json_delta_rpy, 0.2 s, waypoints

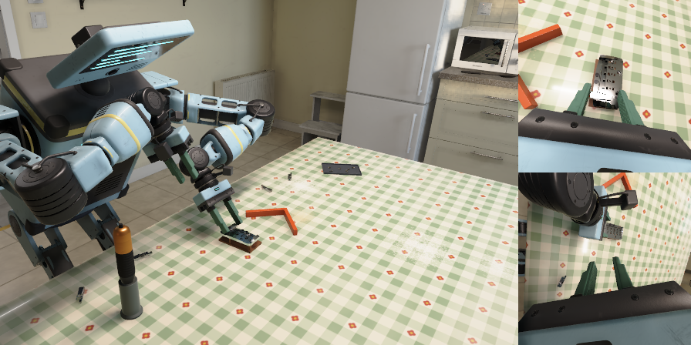R 403 57 974, 34 30 -89, 82 37 44, 30. L 465 159 803, 67 -1 -74, -1 -100 0, 49. Base. Camera 1111 -628 1429, -53 74 -41, 81 59 3

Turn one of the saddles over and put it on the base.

{"right": {"position": {"x": 0.0, "y": -0.3, "z": 0.1}}, "left": {"position": {"x": 0.4, "y": 0.4, "z": -0.9}, "rotation": {"roll": 0.1, "pitch": -0.4, "yaw": -0.2}, "grip": 0.58}, "base": {"forward": 0.0, "left": 0.1, "turn_left": 0.0}}
